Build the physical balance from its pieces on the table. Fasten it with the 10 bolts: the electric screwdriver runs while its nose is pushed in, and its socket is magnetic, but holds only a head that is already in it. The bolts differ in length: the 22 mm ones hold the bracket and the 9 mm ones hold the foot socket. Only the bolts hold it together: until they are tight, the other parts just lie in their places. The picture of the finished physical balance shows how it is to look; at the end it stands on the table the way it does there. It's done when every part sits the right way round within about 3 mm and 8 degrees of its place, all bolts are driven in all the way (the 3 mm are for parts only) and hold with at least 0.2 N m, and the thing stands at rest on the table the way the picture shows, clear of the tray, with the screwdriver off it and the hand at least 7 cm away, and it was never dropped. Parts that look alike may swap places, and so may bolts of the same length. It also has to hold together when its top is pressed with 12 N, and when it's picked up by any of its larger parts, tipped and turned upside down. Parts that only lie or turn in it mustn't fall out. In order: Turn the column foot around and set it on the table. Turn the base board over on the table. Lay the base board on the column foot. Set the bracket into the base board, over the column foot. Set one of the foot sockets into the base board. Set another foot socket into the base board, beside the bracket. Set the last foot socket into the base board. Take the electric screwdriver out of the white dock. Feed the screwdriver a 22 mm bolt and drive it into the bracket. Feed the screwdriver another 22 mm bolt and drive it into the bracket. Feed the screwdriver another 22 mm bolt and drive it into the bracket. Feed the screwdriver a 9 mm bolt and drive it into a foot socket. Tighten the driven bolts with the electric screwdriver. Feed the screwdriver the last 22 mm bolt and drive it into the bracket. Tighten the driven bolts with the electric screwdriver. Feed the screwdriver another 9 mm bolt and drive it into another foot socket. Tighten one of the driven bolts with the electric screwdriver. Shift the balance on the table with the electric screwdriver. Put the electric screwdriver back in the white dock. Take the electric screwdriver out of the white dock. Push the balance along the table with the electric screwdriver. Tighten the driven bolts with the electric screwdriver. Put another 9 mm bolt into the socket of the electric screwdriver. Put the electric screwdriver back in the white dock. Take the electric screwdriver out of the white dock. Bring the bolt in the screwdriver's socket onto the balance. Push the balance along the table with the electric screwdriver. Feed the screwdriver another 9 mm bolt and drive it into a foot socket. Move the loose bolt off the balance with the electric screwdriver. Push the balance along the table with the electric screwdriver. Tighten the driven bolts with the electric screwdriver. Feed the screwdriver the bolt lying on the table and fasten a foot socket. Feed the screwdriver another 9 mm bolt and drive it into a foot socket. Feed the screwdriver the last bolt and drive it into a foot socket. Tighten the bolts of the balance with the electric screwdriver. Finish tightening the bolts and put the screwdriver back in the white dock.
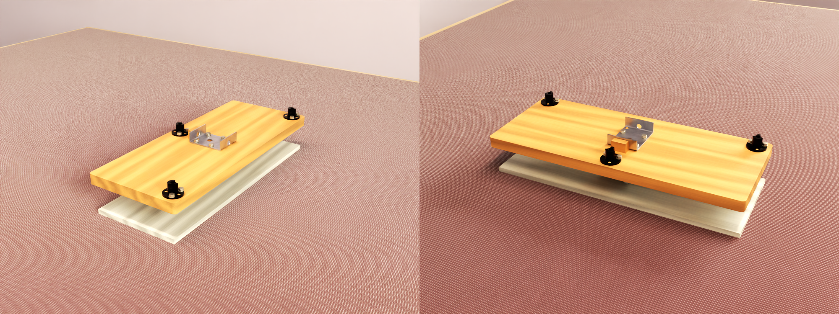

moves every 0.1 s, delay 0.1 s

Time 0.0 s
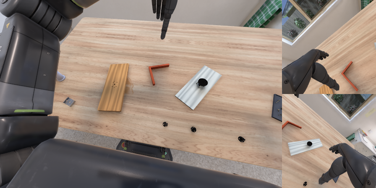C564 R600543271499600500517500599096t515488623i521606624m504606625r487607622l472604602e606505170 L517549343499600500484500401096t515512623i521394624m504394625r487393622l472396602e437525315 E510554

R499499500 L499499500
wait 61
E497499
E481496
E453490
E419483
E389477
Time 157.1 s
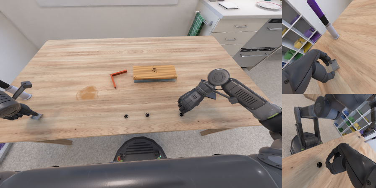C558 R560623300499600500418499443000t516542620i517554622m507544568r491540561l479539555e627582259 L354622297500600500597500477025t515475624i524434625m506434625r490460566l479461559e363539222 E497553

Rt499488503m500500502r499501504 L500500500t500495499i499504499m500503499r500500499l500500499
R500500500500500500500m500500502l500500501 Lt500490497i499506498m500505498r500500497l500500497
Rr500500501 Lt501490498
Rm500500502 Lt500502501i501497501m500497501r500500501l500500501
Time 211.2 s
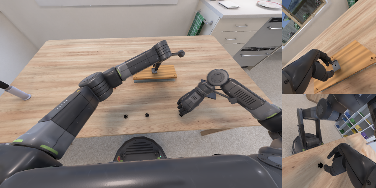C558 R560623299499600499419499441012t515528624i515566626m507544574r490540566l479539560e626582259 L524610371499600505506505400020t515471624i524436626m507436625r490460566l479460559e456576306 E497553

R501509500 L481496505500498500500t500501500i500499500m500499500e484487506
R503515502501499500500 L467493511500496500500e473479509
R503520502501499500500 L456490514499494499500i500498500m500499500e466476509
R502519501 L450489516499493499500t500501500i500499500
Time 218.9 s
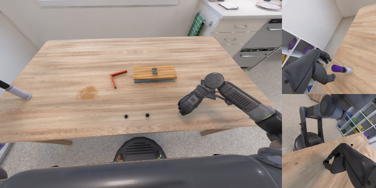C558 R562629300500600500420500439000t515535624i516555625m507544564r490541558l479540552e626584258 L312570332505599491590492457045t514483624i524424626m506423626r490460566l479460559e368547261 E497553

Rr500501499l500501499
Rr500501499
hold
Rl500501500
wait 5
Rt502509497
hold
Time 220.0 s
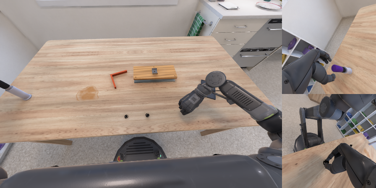C558 R562627300501600499420500439000t515535624i516555625m507545563r490543556l478542551e627583258 L312570332505599491590492457045t514483624i524424626m506423626r490460566l479460559e368547261 E497553

hold
hold
hold
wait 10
Ri501492498
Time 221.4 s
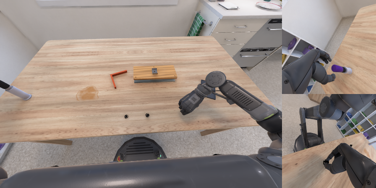C558 R562627300501600499420500439000t515535624i516555625m507545563r490543556l478542551e627583258 L312570332505599491590492457045t514483624i524424626m506423626r490460566l479460559e368547261 E497553

hold
Rt501510497
hold
hold
hold
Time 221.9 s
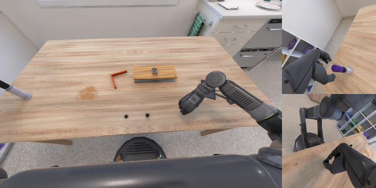C558 R562627300501600499420500439000t515535624i516555626m507545563r490543556l478542551e627583258 L312570332505599491590492457045t514483624i524424626m506423626r490460566l479460559e368547261 E497553

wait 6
R501497500
R500494500
R500489500
R501483501i502491497
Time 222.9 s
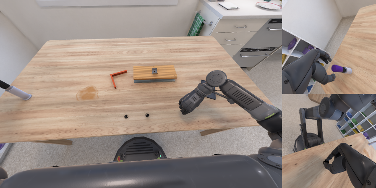C558 R562626300500600499420500439000t515535624i516555626m507545563r490543556l478542551e627583259 L312570332505599491590492457045t514483624i524424626m506423626r490460566l479460559e368547261 E497553

R502478505500502500500
R502475512500506500500
R501479522500512500500t500509498
R501484533500517501500
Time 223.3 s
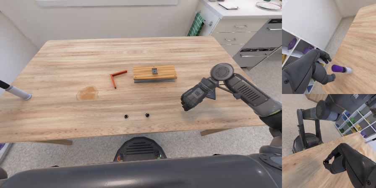C558 R562617303501600499417500444000t515535624i517555626m507545563r490543556l478542551e627581261 L312570332505599491590492457045t514483624i524424626m506423626r490460566l479460559e368547261 E497553

R501491543500522501500t501510497
R500496551501526500500
R500499555501528500500
R500500555501528500500t502509497
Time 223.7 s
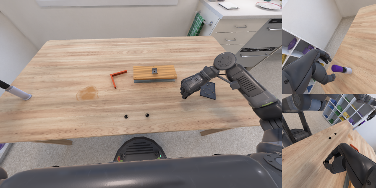C558 R562614321500600499404500473000t514535624i517555626m507545563r490543556l478542551e624583267 L312570332504599491590492457045t514483624i524424626m506423626r490460566l479460559e368547261 E497553

R499499554501528500500
R498498556501529500500
R499498556501529500500
R500499556501528500500
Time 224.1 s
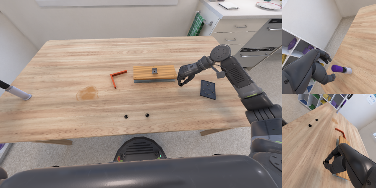C558 R562613344499600499401499511000t515535624i517555626m507545563r490543556l478542551e617585276 L312570332504599491590492457045t514483624i524424626m506423626r490460566l479460559e368547261 E497553

R500500552501526500500
R500499543501523499500
R500499532501518499500
R500499522502512500500
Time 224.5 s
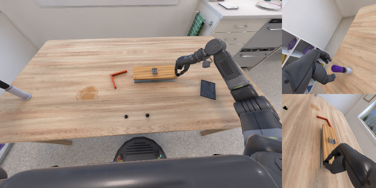C558 R562613363499600499410500544000t515535624i517555626m507545563r490543556l478542551e610586285 L312570332504599491590492457045t514483624i524424626m506423626r490460566l479460559e368547261 E497553

R500500512501507500500
R500499505t502509498
R501499501 L501498499
R501499499501500500500
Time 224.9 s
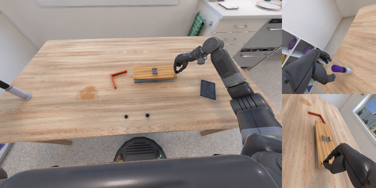C558 R561613368499600499415500552000t515535624i517555626m507545563r490543556l478542551e607586288 L312570332505599491590492457045t514483624i524424626m506423626r490460566l479460559e368547261 E497553

hold
hold
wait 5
Rt502509497
hold
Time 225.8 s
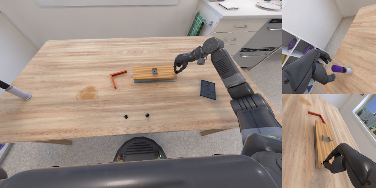C558 R561613368499600500415500552000t516536625i517555626m507545563r490543556l478542551e607586287 L312570332505599491590492457045t514483624i524424626m506423626r490460566l479460559e368547261 E497553

hold
hold
hold
hold
Rt501509497
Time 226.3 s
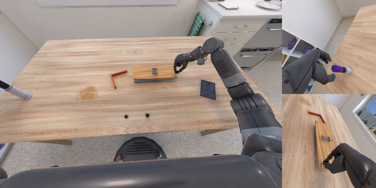C558 R561613368499600500415500552000t516536624i517555626m507545563r490543556l478542551e607586287 L312570332505599491590492457045t514483624i524424626m506423626r490460566l479460559e368547261 E497553

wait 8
R501500499
R501502499500499500500
R501504499500498500500
R500506498499497500500
R500508497499496501500
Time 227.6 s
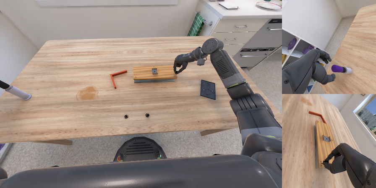C558 R561615368499600500414500550000t516536624i517555626m507545563r490543556l478542551e607586287 L312570332505599491590492457045t514483624i524424626m506423626r490460566l479460559e368547261 E497553

R500510497499496501500
R501510498t500509497
R501509498500499500500
R501507498
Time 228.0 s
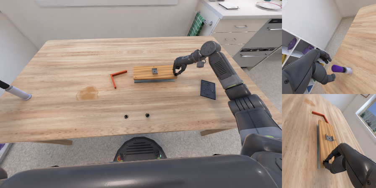C558 R561619367499600498412500547000t516536624i517555626m507545563r490543556l478542551e606587287 L312570332505599491590492457045t514483624i524424626m506423626r490460566l479460559e368547261 E497553

R500504498
R501502499
R501501500t502509498
R501501500
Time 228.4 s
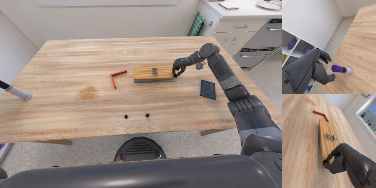C558 R561621367499600498412500547000t515536624i517555626m507545563r490543556l478542551e606588287 L312570332505599491590492457045t514483624i524424626m506423626r490460566l479460559e368547261 E497553

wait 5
Rt501509497
R501499500
hold
R500500500
hold
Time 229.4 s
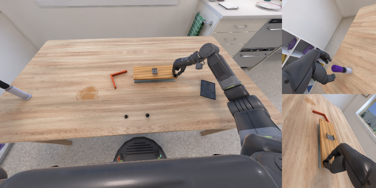C558 R561621367499600498412500547000t516536624i517555626m507545563r490543556l478542551e606588287 L312570332505599491590492457045t514483624i524424626m506423626r490460566l479460559e368547261 E497553

hold
hold
hold
R501499500
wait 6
Rt501506498i500495498
Rt500501500i500499500
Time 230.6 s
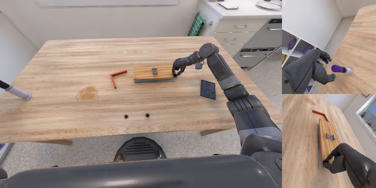C558 R561621367499600498412500547000t516536624i517555626m507545563r490543556l478542551e606588287 L312570332505599491590492457045t514483624i524424626m506423626r490460566l479460559e368547261 E497553

Rt500499500i500501500
Rt500498500i500501500
Rt500498500i500502500
Rt500497500i500502500
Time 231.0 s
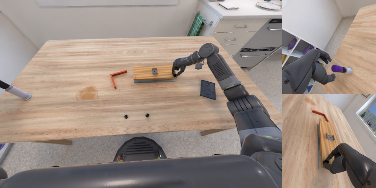C558 R561621367499600498412500547002t516534624i517557626m507545563r490543556l478542551e606588287 L312570332505599491590492457045t514483624i524424626m506423626r490460566l479460559e368547261 E497553

Rt500493500i499509499m500500502r500499502l500499501
Ri499508499m500497504r500497503l500500503
Ri499505500m500500505r500498506l500499503
Rt499501500i499501500m500500504r500499504l501498506
